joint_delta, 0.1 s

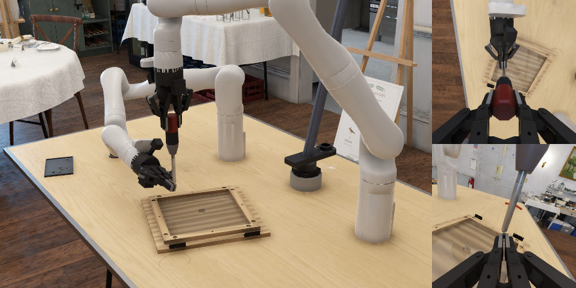R joints -46 96 -68 106 -7 31 132, 463 -64 111, -5 99 -13, 96 9 26, 2. L joints 33 35 -22 59 14 88 36, 456 -45 308, 1 2 -100, -100 -4 -1, 32. Camera 1166 1222 821, -52 -77 -37, -83 56 -2

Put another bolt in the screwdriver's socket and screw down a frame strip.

R504493506498483506473498 L500502500497498505501490
